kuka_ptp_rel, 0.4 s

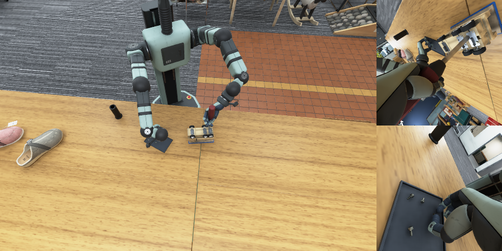R joints 103 7 -12 49 -68 -91 -130, 487 -269 4, -3 0 -100, -100 -9 3, 0, tips 15 30 91, 15 49 92, 5 36 62, -9 33 55. L joints 125 -2 -2 62 -59 -20 -121, 652 2 203, 79 -46 -42, 61 69 39, 0, tips 15 -53 99, 18 -66 106, 4 -33 102, -10 -49 102. Torso joints 605. Base. Camera 1013 -270 983, -45 18 -87, 40 92 -1

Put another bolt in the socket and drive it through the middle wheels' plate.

R: PTP_REL {A1 -0.76, A2 0.08, A3 -0.02, A4 -0.71, A5 0.14, A6 0.01, A7 -0.46}
L: PTP_REL {A1 -0.10, A2 0.01, A3 0.05, A4 -0.18, A5 0.03, A6 -0.08, A7 0.07}
